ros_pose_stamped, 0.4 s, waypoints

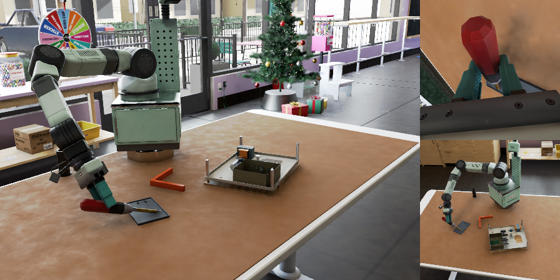R 589 -66 65, 32 47 -82, -64 -53 -56, 31. Camera 1654 178 572, -95 4 -30, 5 100 -2
pose: {position: {x: 0.5889, y: -0.0656, z: 0.0651}, orientation: {x: -0.874, y: 0.382, z: -0.055, w: 0.294}}
gripper: {position: 0.0308}

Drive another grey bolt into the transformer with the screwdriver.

pose: {position: {x: 0.5859, y: -0.0603, z: 0.0678}, orientation: {x: -0.874, y: 0.383, z: -0.054, w: 0.295}}
gripper: {position: 0.0000}
